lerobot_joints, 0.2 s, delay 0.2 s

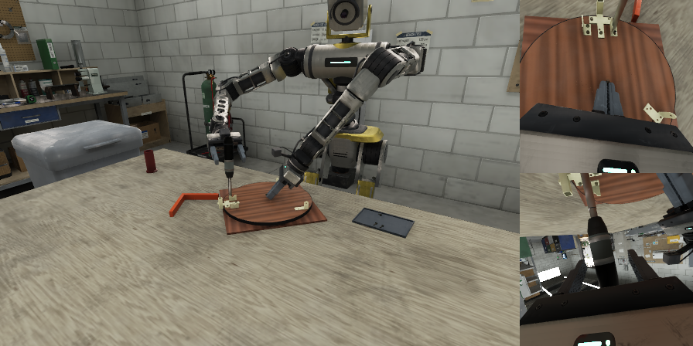R joints 38 63 -61 96 -37 14 -84, 534 -213 165, 67 67 -31, -72 69 -5, 75. L joints 92 -7 -146 79 1 -7 -63, 470 -106 35, 29 -57 -77, -90 -44 -1, 2. Torso joints 434. Base. Camera 1280 328 481, -80 -47 -37, -49 87 -4
{"right_j1.pos": 38.0, "right_j2.pos": 62.9, "right_j3.pos": -60.7, "right_j4.pos": 96.4, "right_j5.pos": -37.1, "right_j6.pos": 14.0, "right_j7.pos": -83.9, "right_grip.pos": 68, "left_j1.pos": 92.2, "left_j2.pos": -6.7, "left_j3.pos": -145.7, "left_j4.pos": 78.5, "left_j5.pos": 0.9, "left_j6.pos": -6.9, "left_j7.pos": -63.2, "left_grip.pos": 1, "t1.pos": 434.4, "forward.pos": 0.0, "left.pos": 0.0, "turn_left.pos": 0.0}

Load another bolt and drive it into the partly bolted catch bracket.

{"right_j1.pos": 39.0, "right_j2.pos": 62.8, "right_j3.pos": -61.7, "right_j4.pos": 96.0, "right_j5.pos": -37.5, "right_j6.pos": 14.2, "right_j7.pos": -82.9, "right_grip.pos": 50, "left_j1.pos": 90.7, "left_j2.pos": -7.7, "left_j3.pos": -146.8, "left_j4.pos": 76.4, "left_j5.pos": 1.2, "left_j6.pos": -5.9, "left_j7.pos": -63.0, "left_grip.pos": 0, "t1.pos": 433.5, "forward.pos": 0.0, "left.pos": -0.1, "turn_left.pos": 0.0}
